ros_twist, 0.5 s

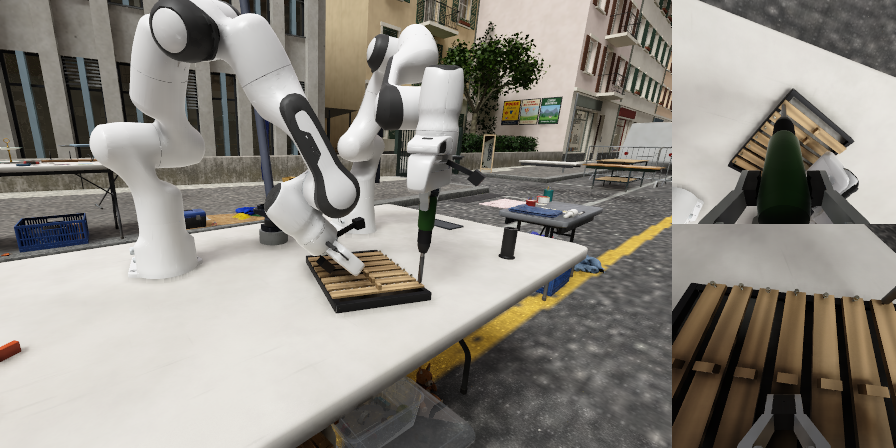R 417 6 40, 18 70 -69, 97 -24 1, 0. L 575 90 222, -2 -1 -100, 31 -95 0, 38. Camera 1008 -524 355, -76 61 -25, 62 78 2

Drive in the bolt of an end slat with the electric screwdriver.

right_twist: {linear: {x: 0.000, y: 0.000, z: 0.000}, angular: {x: 0.00, y: 0.00, z: 0.00}}
right_gripper: {position: 0.000}
left_twist: {linear: {x: -0.002, y: -0.002, z: -0.004}, angular: {x: 0.00, y: 0.00, z: 0.00}}
left_gripper: {position: 0.028}
